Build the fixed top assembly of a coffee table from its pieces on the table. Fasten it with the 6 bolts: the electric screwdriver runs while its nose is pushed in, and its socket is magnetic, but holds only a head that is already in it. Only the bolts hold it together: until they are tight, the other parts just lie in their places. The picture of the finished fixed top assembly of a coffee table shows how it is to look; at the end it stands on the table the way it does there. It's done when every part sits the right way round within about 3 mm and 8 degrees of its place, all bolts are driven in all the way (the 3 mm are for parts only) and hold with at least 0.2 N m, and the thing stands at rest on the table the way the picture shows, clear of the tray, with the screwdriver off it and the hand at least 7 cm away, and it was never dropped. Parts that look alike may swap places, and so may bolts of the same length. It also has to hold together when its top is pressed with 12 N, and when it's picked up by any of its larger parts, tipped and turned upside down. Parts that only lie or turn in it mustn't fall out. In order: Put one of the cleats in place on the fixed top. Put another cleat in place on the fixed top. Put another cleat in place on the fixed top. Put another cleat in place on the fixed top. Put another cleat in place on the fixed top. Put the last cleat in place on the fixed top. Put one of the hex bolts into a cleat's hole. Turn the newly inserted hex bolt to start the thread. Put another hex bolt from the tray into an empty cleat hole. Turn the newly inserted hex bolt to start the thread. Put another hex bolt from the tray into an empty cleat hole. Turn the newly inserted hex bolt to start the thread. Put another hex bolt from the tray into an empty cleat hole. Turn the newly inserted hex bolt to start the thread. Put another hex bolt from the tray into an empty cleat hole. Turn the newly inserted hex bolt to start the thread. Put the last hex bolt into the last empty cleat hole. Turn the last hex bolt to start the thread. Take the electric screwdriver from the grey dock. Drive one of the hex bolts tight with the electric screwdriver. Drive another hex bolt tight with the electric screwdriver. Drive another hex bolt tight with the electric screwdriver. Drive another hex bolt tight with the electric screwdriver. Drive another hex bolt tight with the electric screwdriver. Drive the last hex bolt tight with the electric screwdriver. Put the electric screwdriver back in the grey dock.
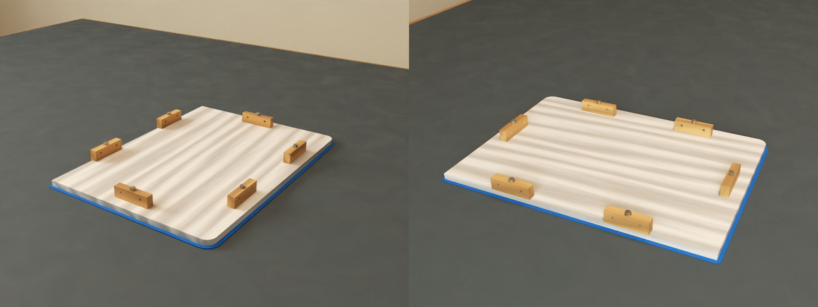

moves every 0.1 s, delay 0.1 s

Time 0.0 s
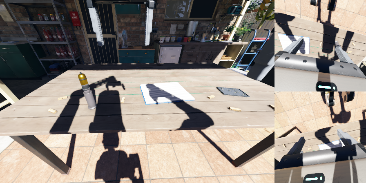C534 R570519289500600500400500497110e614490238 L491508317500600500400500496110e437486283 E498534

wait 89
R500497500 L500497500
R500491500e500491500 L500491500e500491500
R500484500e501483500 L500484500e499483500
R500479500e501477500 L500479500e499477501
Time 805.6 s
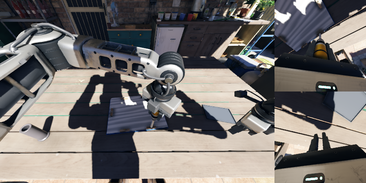C547 R600599285500600500587499549014e629531220 L518584294499600500572501431032e447524306 E501547

hold
hold
hold
hold
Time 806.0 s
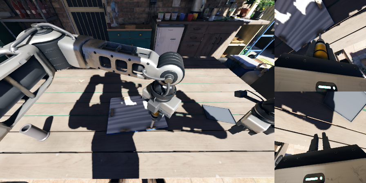C547 R600599285500600500587499549014e629531220 L517584294499600500572501431032e447524306 E501547

L499505500
hold
hold
hold
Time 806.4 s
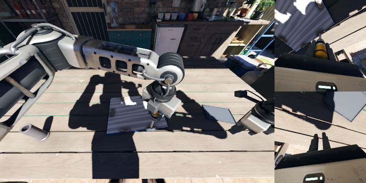C547 R600599285500600500587499549014e629531220 L517585294499600500572501431032e447524306 E501547

hold
hold
hold
hold
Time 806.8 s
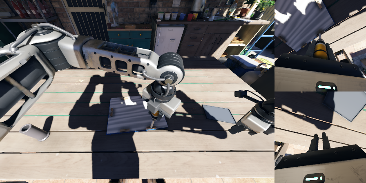C547 R600599285500600500587499549014e629531220 L517585294499600500572501431032e447524306 E501547

hold
L499505500
hold
hold
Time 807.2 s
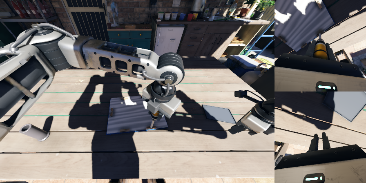C547 R600599285500600500587499549014e629531220 L517585294499600500572501431032e447524306 E501547

hold
hold
hold
hold
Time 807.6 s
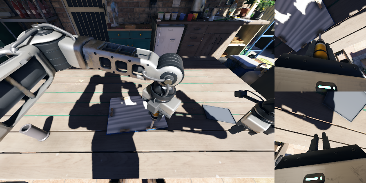C547 R600599285500600500587499549014e629531220 L517585294499600500572501431032e447524306 E501547

hold
hold
L499504501
hold
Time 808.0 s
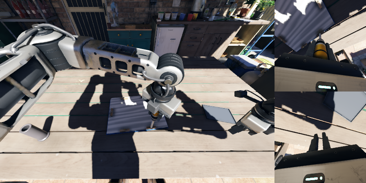C547 R600599285500600500587499549014e629531220 L517585294499600500572501431032e447524306 E501547

L499505500
hold
L499504500
hold
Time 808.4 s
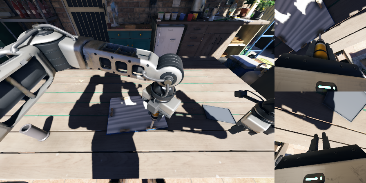C547 R600599285500600500587499549014e629531220 L517585294499600500572501431032e447524306 E501547

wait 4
L500505500
hold
L499504500
hold
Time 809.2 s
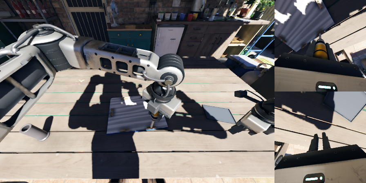C547 R600599285500600500587499549014e629531220 L517585294499600500572501431032e447524306 E501547

hold
hold
hold
hold
Le499517501
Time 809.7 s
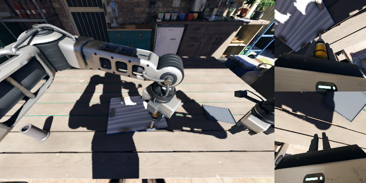C547 R600599285500600500587499549014e629531220 L517585294499600501572501431032e447524306 E501547

hold
hold
hold
hold
hold
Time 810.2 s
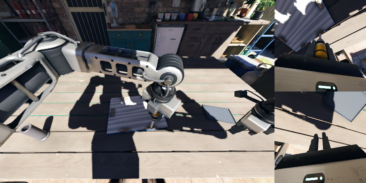C547 R600599285500600500587499549014e629531220 L517585294499600500572501431032e447528307 E501547

hold
hold
hold
hold
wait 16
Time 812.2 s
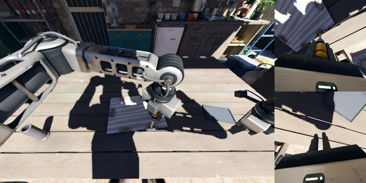C547 R600599285500600500587499549014e629531220 L517585294499600500572501431032e447528307 E501547

hold
hold
hold
hold
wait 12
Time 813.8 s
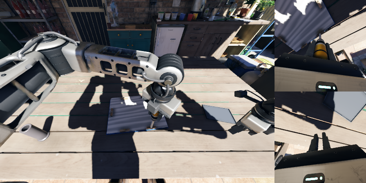C547 R600599285500600500587499549014e629531220 L517585294499600500572501431032e447528307 E501547

hold
hold
hold
L500502501
L500499501
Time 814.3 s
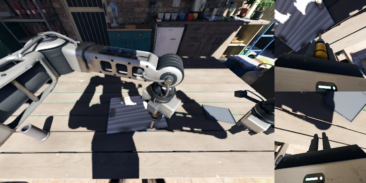C547 R600599285500600500587499549014e629531220 L518585294499600500572501431032e447528307 E501547

L500494500
L499489500
L499486500
L499489500
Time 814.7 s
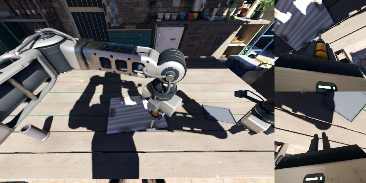C547 R600599285500600500587500549014e629531220 L517581294499600500572501431032e447525306 E501547

L497495500
L493498499
L480499496
L466500494
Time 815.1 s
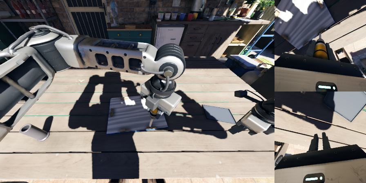C547 R600599285500600500587500549014e629531220 L513580293499600500572501431032e443525306 E501547

L455500494
L449500494
L450499493
L455499493
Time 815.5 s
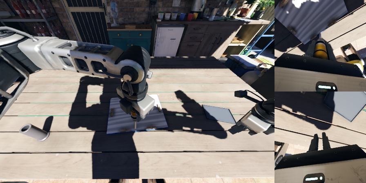C547 R600599285500600500587500549014e629531220 L492580290499600501572501431032e422525303 E501547

L469499495
L484500497
L494500498
hold
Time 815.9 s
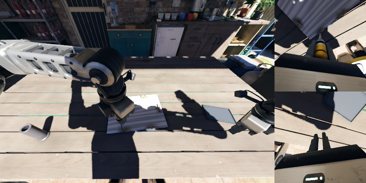C547 R600599285500600500587500549014e629531220 L483580289499600500572501431032e413526299 E501547

hold
hold
hold
hold
hold
hold
hold
L500499500
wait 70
L501500502
L504502505
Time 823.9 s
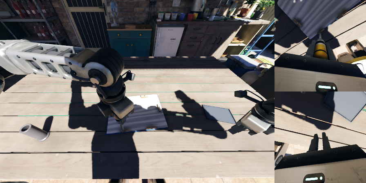C547 R600599285500600500587500549014e629531220 L483580289499600500572501431032e413526299 E501547

L506503506
L504502503
L501502500
hold
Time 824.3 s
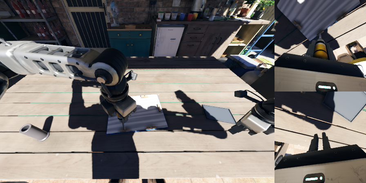C547 R600599285500600500587499549014e629531220 L485582290499600500572501431032e414527300 E501547

L499501500
L499502501
hold
hold
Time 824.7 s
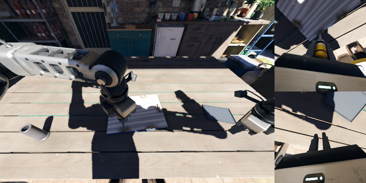C547 R600599285500600500587499549014e629531220 L485582291499600500572501431032e414527300 E501547

L500501500
hold
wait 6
L500502500
L500503499
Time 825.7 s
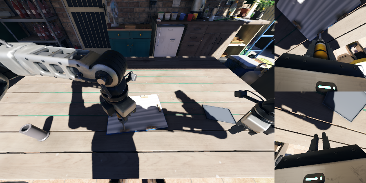C547 R600599285500600500587500549014e629531220 L485582291499600500572501431032e414527300 E501547

hold
L500503500
L500504500
hold
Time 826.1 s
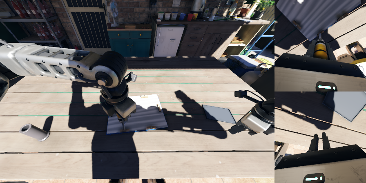C547 R600599285500600500587499549014e629531220 L485583291499600500572501431032e414527300 E501547

hold
hold
L499504499
L499504500
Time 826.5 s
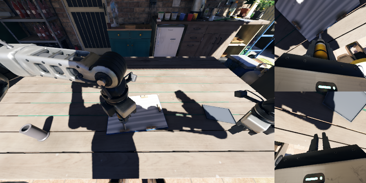C547 R600599285500600500587499549014e629531220 L485583290499600500572500431032e414528300 E501547

hold
hold
L498504499
L498505500
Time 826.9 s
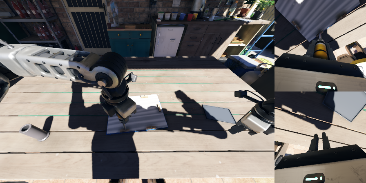C547 R600599285500600500587499549014e629531220 L485583290499600500572501431032e414528300 E501547

hold
hold
hold
hold
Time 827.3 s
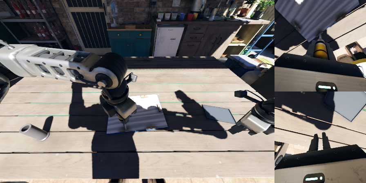C547 R600599285500600500587499549014e629531220 L485583290500600500572500431032e414528300 E501547

hold
hold
hold
hold
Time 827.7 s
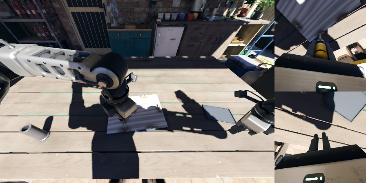C547 R600599285500600500587500549014e629531220 L485583291500600501572500431032e414528300 E501547

hold
hold
L500504501
hold
